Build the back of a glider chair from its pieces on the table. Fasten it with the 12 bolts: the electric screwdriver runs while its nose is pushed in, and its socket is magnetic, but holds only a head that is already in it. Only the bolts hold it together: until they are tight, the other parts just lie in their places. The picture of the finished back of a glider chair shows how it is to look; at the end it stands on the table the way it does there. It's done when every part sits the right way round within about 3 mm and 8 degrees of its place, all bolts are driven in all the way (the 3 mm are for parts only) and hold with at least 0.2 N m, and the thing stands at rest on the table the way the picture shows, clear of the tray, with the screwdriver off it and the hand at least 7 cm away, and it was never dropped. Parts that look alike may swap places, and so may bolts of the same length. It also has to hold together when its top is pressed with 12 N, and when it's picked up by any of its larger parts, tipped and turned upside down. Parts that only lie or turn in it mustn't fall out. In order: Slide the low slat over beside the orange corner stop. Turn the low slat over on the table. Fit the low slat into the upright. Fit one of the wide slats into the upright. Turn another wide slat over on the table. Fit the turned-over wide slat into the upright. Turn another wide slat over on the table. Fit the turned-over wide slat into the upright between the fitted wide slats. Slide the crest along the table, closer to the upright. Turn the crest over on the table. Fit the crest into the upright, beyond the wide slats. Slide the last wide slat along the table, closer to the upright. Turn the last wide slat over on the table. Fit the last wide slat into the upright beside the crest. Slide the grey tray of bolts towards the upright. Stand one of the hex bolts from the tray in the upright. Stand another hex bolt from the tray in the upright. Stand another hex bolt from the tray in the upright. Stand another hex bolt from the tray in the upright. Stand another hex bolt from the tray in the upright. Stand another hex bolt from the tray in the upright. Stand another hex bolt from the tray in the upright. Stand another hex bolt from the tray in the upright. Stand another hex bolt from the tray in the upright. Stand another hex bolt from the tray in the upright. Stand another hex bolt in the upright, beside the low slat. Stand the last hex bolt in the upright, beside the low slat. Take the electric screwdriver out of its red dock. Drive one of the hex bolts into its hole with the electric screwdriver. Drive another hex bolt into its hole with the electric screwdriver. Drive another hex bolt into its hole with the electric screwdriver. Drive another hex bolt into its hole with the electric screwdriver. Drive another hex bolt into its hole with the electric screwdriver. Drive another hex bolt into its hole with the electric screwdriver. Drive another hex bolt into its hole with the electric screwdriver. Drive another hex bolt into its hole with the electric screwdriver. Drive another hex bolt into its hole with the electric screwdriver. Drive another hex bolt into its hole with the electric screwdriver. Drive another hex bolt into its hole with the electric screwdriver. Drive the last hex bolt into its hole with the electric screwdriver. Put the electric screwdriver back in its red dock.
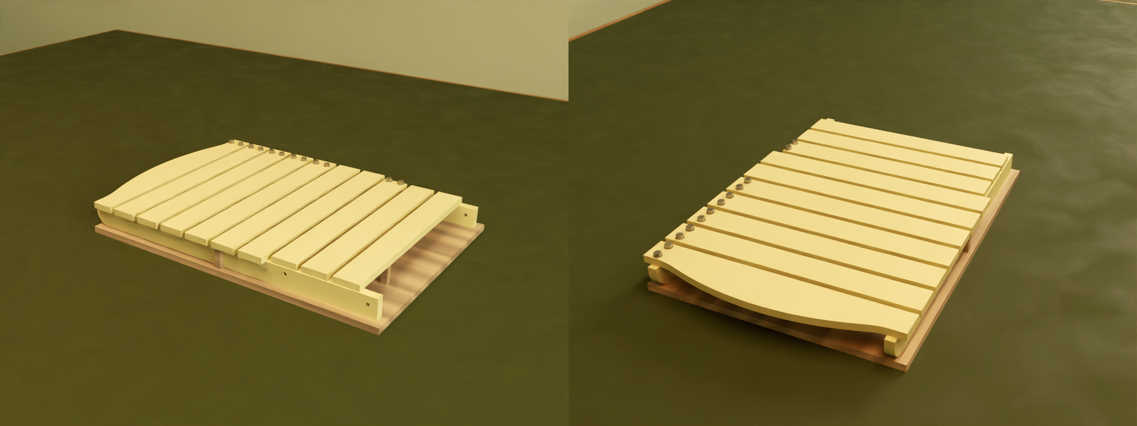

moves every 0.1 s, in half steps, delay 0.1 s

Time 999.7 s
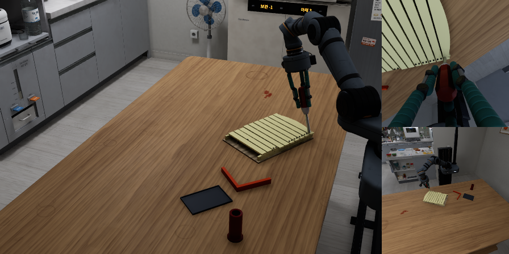C530 R610700649522594474542515589032e610616613

R500490500
R500486500
R497482497
R486482494501500501500
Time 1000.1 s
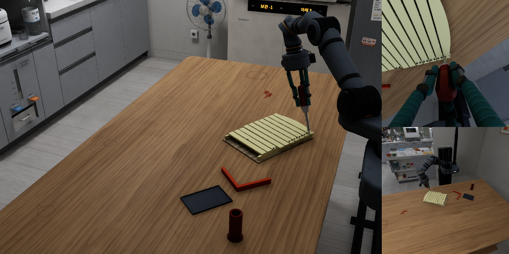C530 R610698649521594473543516589032e610616614

R469486485504500502500
R450490476507500504500
R433492470511498506500
R425494467513500507500
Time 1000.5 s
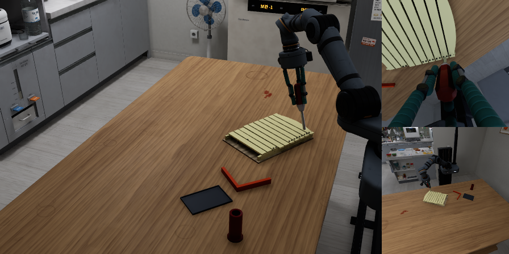C530 R603696646519595476543514589032e607612610

R420496465511500509500
R419496464511500509500
R419496464514500509500
R418496462514500509500
